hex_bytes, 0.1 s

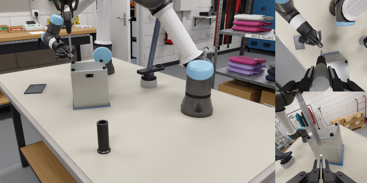R -383 318 1441, 67 26 -70, -74 34 -58, 3. L -370 90 1410, -1 100 -2, 100 1 5, 34. Camera 1275, 0 35 94, 100 0 0

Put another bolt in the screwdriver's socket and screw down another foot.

8008007FF800800800F588057FE819800800800B75
